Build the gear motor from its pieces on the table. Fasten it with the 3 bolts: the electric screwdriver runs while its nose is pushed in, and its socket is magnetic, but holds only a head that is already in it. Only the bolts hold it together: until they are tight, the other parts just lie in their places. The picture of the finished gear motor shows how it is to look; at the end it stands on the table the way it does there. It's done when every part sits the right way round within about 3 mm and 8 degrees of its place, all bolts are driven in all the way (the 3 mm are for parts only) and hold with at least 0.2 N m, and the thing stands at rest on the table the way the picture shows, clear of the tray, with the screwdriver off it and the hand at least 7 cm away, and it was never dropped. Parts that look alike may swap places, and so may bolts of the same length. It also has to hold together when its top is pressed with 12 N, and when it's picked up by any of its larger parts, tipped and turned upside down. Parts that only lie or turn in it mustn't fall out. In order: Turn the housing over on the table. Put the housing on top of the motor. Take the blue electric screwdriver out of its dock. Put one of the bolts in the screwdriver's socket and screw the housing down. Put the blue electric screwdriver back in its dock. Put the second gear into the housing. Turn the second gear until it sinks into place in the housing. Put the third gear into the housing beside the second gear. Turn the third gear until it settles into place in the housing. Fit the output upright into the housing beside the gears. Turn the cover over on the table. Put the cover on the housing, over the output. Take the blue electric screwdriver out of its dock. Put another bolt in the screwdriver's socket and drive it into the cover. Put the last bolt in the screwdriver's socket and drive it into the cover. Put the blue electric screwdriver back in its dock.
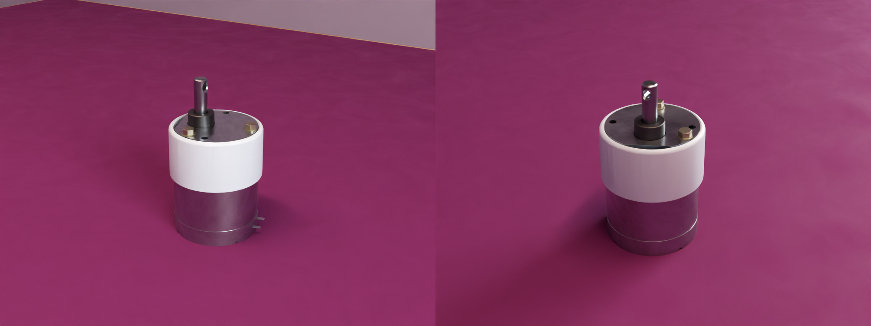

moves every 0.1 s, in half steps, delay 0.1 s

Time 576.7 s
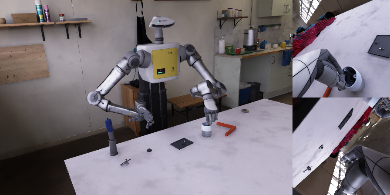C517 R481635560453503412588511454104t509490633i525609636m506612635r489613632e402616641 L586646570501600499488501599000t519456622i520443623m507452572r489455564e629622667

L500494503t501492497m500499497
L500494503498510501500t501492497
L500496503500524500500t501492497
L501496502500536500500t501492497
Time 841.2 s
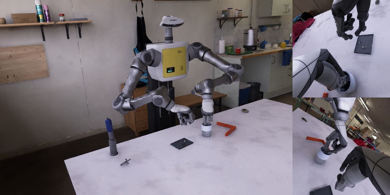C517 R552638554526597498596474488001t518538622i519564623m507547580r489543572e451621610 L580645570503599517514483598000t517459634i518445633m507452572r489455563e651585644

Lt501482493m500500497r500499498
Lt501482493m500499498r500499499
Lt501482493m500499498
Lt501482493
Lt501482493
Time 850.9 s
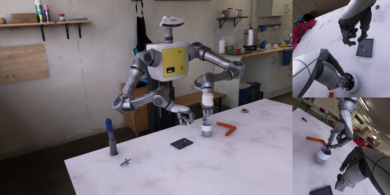C517 R552638554526597498596474488001t518538622i519564623m507547580r489543572e451621610 L580636570503598517514482597000t517458634i519443634m507451567r489454560e652580643

Lt502484494i503514494
Lt502484494
Lt502484494
Lt502484494
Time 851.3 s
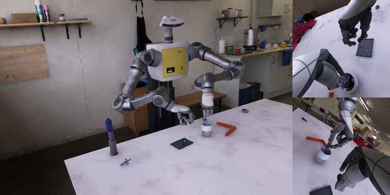C517 R552638554526597498596474488001t518538622i519564623m507547580r489543572e451621610 L580636570503598517514482597000t517458634i520443634m507451567r489454560e652580643

Lt502484494
Lt502484494
Lt502484494
Lt502484494
Lt502484494
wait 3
Li501515493
hold
hold
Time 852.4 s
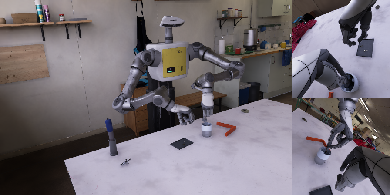C517 R552638554526597498596474488001t518538622i519564623m507547580r489543572e451621610 L580636570503598517514482597000t517458634i520444634m507451567r489454560e652580643

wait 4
L502498506t504484494
L506498513t504484494
L510498525504500499500t504484494
L516498539507500499500t504484494
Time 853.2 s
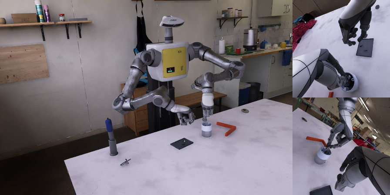C517 R552639554526597498596474488001t518538622i519564623m507547580r489543572e451621610 L580636571503598517514482597000t517458634i520444634m507451567r489454560e653580643

L519498546510500500500t504484494e524490514
L520498553512500498500t504484494
L521498555512500498500t504484494
L522500556512500498500t505484494
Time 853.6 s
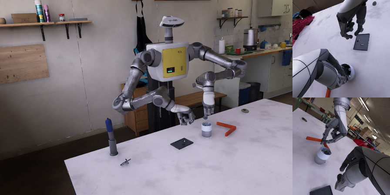C517 R552639554526597498596474488001t518538622i519564623m507547580r489543572e451621610 L584636580504597523513477596000t517458634i520444634m507451567r489454560e658579646

L522502556512500498500t505484494
L521508552514500499500t505484494
L519516546514500499500t505484494
L516526539513500497500t505484494
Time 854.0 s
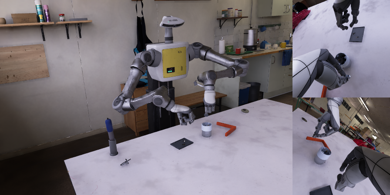C517 R552638554526597498596474488001t518538622i519564623m507547580r489543572e451621610 L588636591505595531513469594000t517458634i520444634m507451567r489454560e663579651

L512534534512500498500t505484494
L512538531512500498500t505484494
L513538528512500498500t506484494
L510538525512500498500t506484494
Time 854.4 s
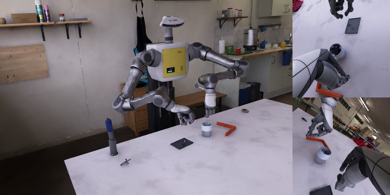C517 R552638554526597498596474488001t518538622i519564623m507547580r489543572e451621610 L591643598506592539513461591000t517458634i520444634m507451567r489454560e665581654

L506536521509500498500t506484494
L506534513504500499500t506484494
L503532507503500500500t506484494
L502528506t506484494
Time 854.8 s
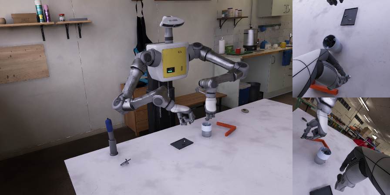C517 R552638554526597498596474488001t518538622i519564623m507547580r489543572e451621610 L593651602506589545512455588000t517458634i520444634m507451567r489454560e665585656

L501522504t506484494e496506501
L500516503t507484494
L500508503t507484494
Lt507484494
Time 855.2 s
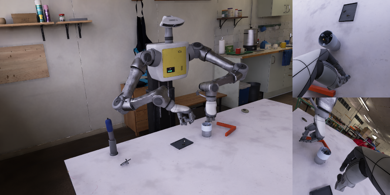C517 R552638554526597498596474488001t518538622i519564623m507547580r489543572e451620610 L593656603506589546512454588000t517458634i520444634m507451567r489454560e664587656

Lt507484494
L501498502t507484494
Lt507484494
Lt507484494
L500500503t508484494
L500502503t508484494
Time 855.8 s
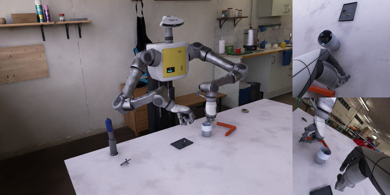C517 R552638554526597498596474488001t518538622i519564623m507547580r489543572e451620610 L593657603506589545512454588000t517458634i520444634m507451567r489454560e664587656

L500504503t508484494
L500506503t508484494
L500506503t508484494
L501504502t508484494
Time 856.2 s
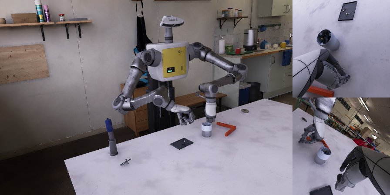C517 R552638554526597498596474488001t518538622i519564623m507547580r489543572e451620610 L593658603506589545512454588000t517458634i520444634m507451567r489454560e663588657

L501504502t508484494
L501506502t509484494
L501506502499500498500t509484494
L501504502t509484494
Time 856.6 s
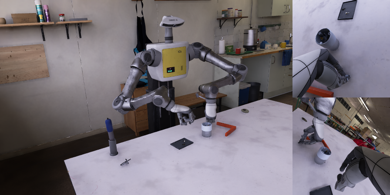C517 R552638554526597498596474488001t518538622i519564623m507547580r489543572e451620610 L593659603506589545512454588000t517458634i520444634m507451567r489454560e663589657

L501498502500500500500t509484494
Lt509484493
Lt509484494
Lt509484494
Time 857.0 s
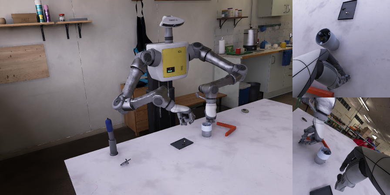C517 R552639554526597498596474488001t518538622i519564623m507547580r489543572e451620610 L593659602507589546512454588000t517458633i520444634m507451567r489454560e663589656

Lt509484494
Lt509484494
L500498503t509484494
Lt509485494
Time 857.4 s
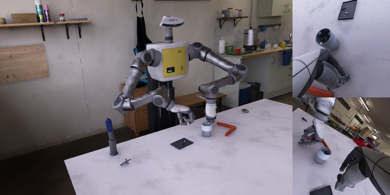C517 R552638554526597498596474488001t518538622i519564623m507547580r489543572e451620610 L593659603507589545512454588000t517458633i520444634m507451567r489454560e663589657

Lt509485494i500514493
L500498503t506490497i500510496
Lt502498499i501502499
Lt500501500i502499500
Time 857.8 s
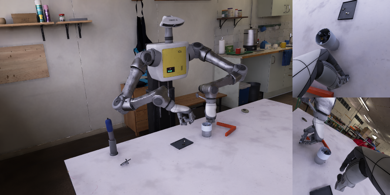C517 R552638554526597498596474488001t518538622i519564623m507547580r489543572e451620610 L593659603507589545512454588000t517458633i518443634m507451567r489454560e663589657

hold
Lt500501500i500499500
Li500499500
Lt500502500i501498500
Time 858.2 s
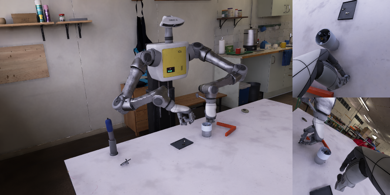C517 R552638554526597498596474488001t518538622i519564623m507547580r489543572e451620610 L593659603507589545512454588000t517460634i520442634m507451567r489454560e663589656

Lt499503500i500497500
Li500498500
hold
Lt499503500i499497501m500501503r500501503
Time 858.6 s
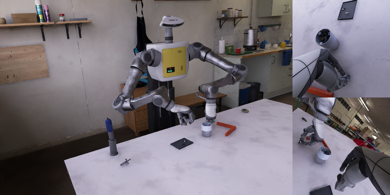C517 R552638554526597498596474488001t518538622i519564623m507547580r489543572e451620610 L593659603507589545512454588002t516463634i520439634m507451567r489454560e663589656

Li498495501m500501506r500501506
Lt499503500i497494501m500501506r500503507
Lm500500507r500502507
Lt499503500i498496500m500500502r500501505
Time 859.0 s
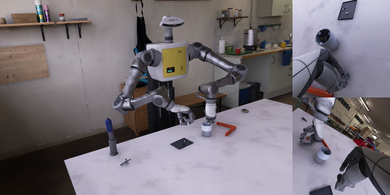C517 R552638554526597498596474488001t518538622i519564623m507547580r489543572e451620610 L593659603507589545512454588007t516466634i518434635m507453573r489456567e663589657

Li499497500m500500502
Lt499503500i499497500m500500502
Lt499503500i499497500r500500501
L500498500t499503500i499497500m500500502
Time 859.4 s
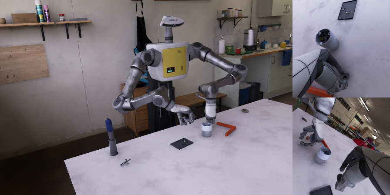C517 R552638554526597498596474488001t518538622i519564623m507547580r489543572e451620610 L593659603507589545512454588012t515469634i517430635m507453577r489456571e663589657

L500498497i500497500m500500502
L499496496t500503500i500497500m500500502
L497496497m500500502
L499490498
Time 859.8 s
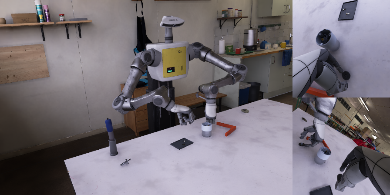C517 R552638554526597498596474488001t518538622i519564623m507547580r489543572e451620610 L592659602507589545512454588016t515472634i516426635m507453579r489457571e663588656

L500478497
L502468496
L499468496
L500474497
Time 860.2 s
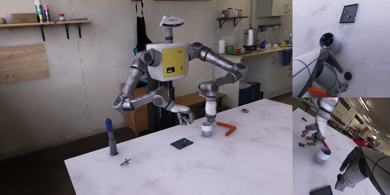C517 R552638554526597498596474488001t518538622i519564623m507547580r489543572e451620610 L592654601507589545512454588018t515473634i516426635m507453580r489457571e663586655

L500484500
L501494502
hold
hold
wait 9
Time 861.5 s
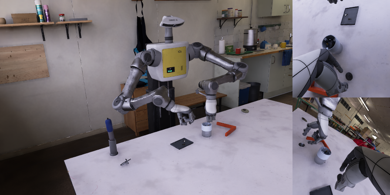C517 R552638554526597498596474488001t518538622i519564623m507547580r489543572e451620610 L592652600507589545512454588018t515473634i516426635m507453580r489457571e663585654

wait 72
Lt500501501i500498501
Lt498509502i499489502
Lt496521502i499478502
Lt495531500i500468499
Lt496528498
Lt497518497i501484497
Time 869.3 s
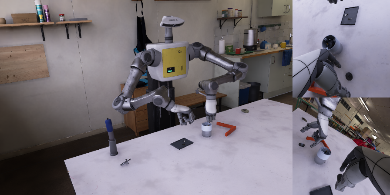C517 R552638554526597498596474488001t518538622i519564623m507547580r489543572e451620610 L592652600507589545512454588057t510498636i516398637m507453580r489457571e663585654

hold
hold
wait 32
Lt500499500i500499500
L497498503498506501500
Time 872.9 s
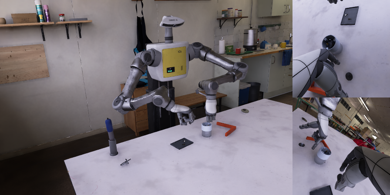C517 R552638554526597498596474488001t518538622i519564623m507547580r489543572e451620610 L592652600507589545512454588073t509510633i516389635m507453580r489457571e663585654

L494498505497512503500t501497501i500502501
L491498508494524502500t501494501i500504501
L485500510493534503500t501487502i500510503m500500499r500500498
L479500509491544508500t501476502i501521503m500500496r500500497
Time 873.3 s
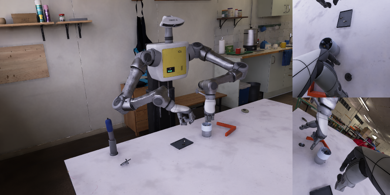C517 R552638554526597498596474488001t518538622i519564623m507547580r489543572e451620610 L591652601511590542523457587066t509505634i516393636m507453580r489457571e663585654

L476500512489550509500t500475501i500522502r500500497
L476500512490554510500t501469498i501531500m500500497r500500497
L474498513490554510500t500476496i501524497m500500497r500500497
L476498512492554512500t500479494i502521494m500500497r500500497e505486496
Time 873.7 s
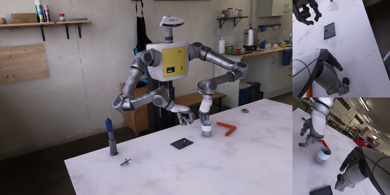C517 R552638554526597498596474488001t518538622i519564623m507547580r489543572e451620610 L586653602519594530556465575020t514474635i517423638m507453576r489457567e664584655

L476498512493556513500t498490496i501509495m500500497r500499497
L478498510494556515500t499490494i501508495m500500497r500499497
L478498510496554514500t498496496i501502498m500500497r500499497
L478498510497554515500t497497497m500500497r500499497
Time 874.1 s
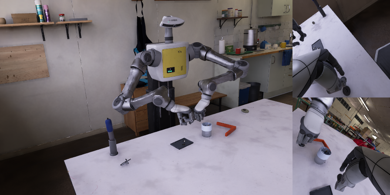C517 R552638554526597498596474488001t518538622i519564623m507547580r489543572e451621610 L581653604520597517584474548000t518458629i519440632m507452572r489456564e664581654

L478498510498554514500t496524501i498484493m500501507r500501506
L478500510498554514500t497518495i497482493r500500508
L478500510501554514500t497518499i498490494m500500509r500501509
L479500509502554512500t497516501
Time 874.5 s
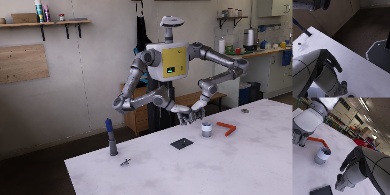C517 R552638554526597498596474488001t518538622i519564623m507547580r489543572e451621610 L577653605515598509598484512018t515474626i517426625m507454578r489456569e663578651

L481500508503554510500t499510500i501505499
L482506507503554507500t500502495i500504499
L487510506504554505500t502493494i501504499
L489514506501552502500t502490497
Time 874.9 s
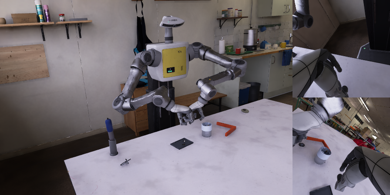C517 R552638554526597498596474488001t518538622i519564623m507547580r489543572e451621610 L573654606511599505596490474026t514483624i518430624m507453580r489456572e657578645

L493518503500552500500t502489499i500502500
L494518502500548500500t502490500e455504472
L495516504500540500500t500500499
L497510505500530500500t500495499i501507498m500500498r500500498
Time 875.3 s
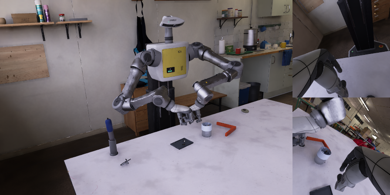C517 R552638554526597498596474488001t518538622i519564623m507547580r489543572e451620610 L571658606512599501581491442012t516471622i518432623m507453580r489456572e648579639

L498508504499518498500t501488496i503514494m500500496r500500497
L500502503499508498500t502481495i504518491r500500497
Lt501485496i502511495m500500497r500500497
Lt499506503i497487505m500500503r500500502
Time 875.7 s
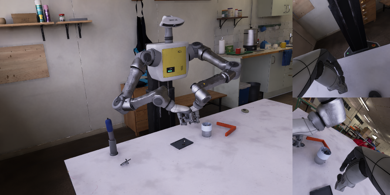C517 R552639554526597498596474488001t518538622i519564623m507547580r489543572e451620610 L571660606512599500573491433000t518459618i522446617m507453577r489456569e644580637

L501498502500500500500
Li497487505m500500502
Lm500500502
hold
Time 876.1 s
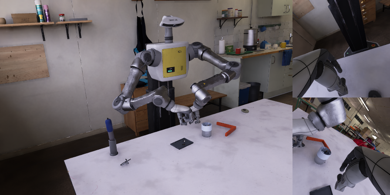C517 R552638554526597498596474488001t518538622i519564623m507547580r489543572e451620610 L571660606512599500573491433008t517467622i518432623m507453579r489456571e644580637

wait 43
L501498502
L512496498500498503500
L525494493501494504500
L546492484499486508500
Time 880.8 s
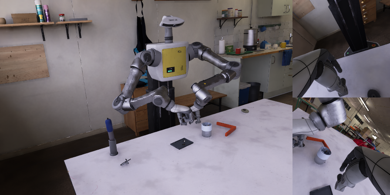C517 R552638554526597498596474488001t518538622i519564623m507547580r489543572e451620610 L573659605511599500574492434009t517467622i518431624m507453581r489456571e645579638

L561490477499482511500
L571488474498480514500
L566490477500482513500e542496530
L550492483499486508500
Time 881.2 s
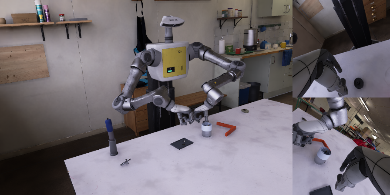C517 R553638554526597498596474488001t518538622i519564623m507547580r489543572e451620610 L585657600503600500582498443009t517467622i518431624m507453581r489456571e654580644

L530494489499490506500
L513496497
hold
hold
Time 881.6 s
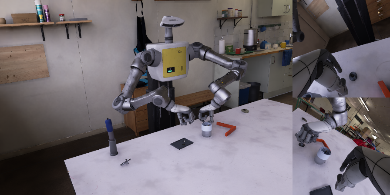C517 R552638554526597498596474488001t518538622i519564623m507547580r489543572e451620610 L590657598499600501586501449009t517467622i518431624m507453581r489456571e658579647

hold
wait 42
L503502507
L506508513
L508514519
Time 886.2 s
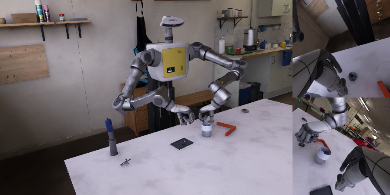C517 R552638554526597498596474488001t518538622i519564623m507547580r489543572e451620610 L590657599499600501586501448009t517467622i518431624m507453581r489456571e659579647

L510518522
L509520518
L505520509
L501516504
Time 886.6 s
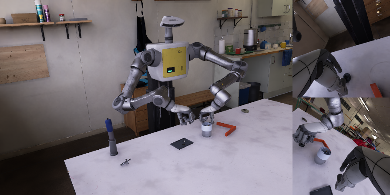C517 R552638554526597498596474488001t518538622i519564623m507547580r489543572e451620610 L592661602499600501586501448009t517467622i518431624m507453581r489456571e661581650

L500510503t500499500i500501500
Lt501496500i501505500
L500500503
Lt500499500i500501500m499500500
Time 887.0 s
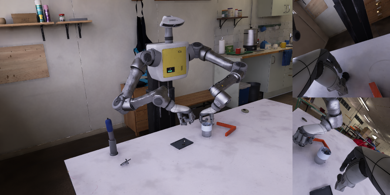C517 R552638554526597498596474488001t518538622i519564623m507547580r489543572e451620610 L592663602499600501586501448005t517465622i519434624m507453581r489456571e660583650

Lt500496499i500504498m500500498r500500499
Lt501493498i501507497m500500496r500500497
Lt500492498
Lt500494498i501505498m500500496r500500497
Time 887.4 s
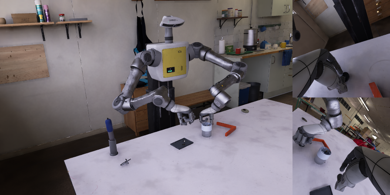C517 R552638554526597498596474488001t518538622i519564623m507547580r489543572e451620610 L592663602499600501586501448000t518460621i519439622m507453578r489456569e660583650

Lt500495499i501504499m500500497r500500497
Lt500495499m500500497r500500497
Lt500495499m500500497r500500497
Lt500494498i500505498m500500497r500499497
